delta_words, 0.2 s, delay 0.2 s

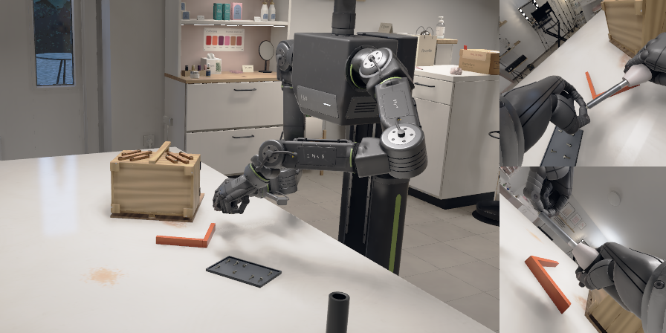R -61 550 1621, -66 72 -22, -65 -70 -31, 0, tips 14 41 101, 18 46 104, 4 29 99, -11 39 103, -23 39 91. L -23 527 1504, -2 98 22, 100 0 8, 0, tips 14 -35 90, 16 -45 92, 5 -38 53, -8 -36 47, -18 -35 43. Base. Camera 622, 1 26 97, 100 -4 0

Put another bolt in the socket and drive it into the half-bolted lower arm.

R up 1 away 5 tipaway 0t506516492i498482491m500499499l501498499 L away 3 tipaway 0t504485490i504517486r500501500l500500500 B500500500
